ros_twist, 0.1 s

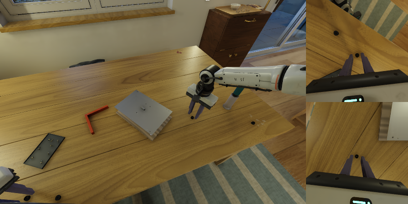R 545 -202 799, 0 0 -100, 71 71 0, 32. L 164 475 782, 0 0 -100, -87 50 0, 32. Base. Camera 148 3 1355, 65 2 -76, 4 -100 0

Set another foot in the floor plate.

right_twist: {linear: {x: 0.000, y: 0.000, z: 0.000}, angular: {x: 0.00, y: 0.00, z: 0.00}}
right_gripper: {position: 0.032}
left_twist: {linear: {x: 0.000, y: -0.001, z: -0.027}, angular: {x: 0.00, y: 0.00, z: 0.00}}
left_gripper: {position: 0.032}
cmd_vel: {linear: {x: 0.000, y: 0.000}, angular: {z: 0.00}}
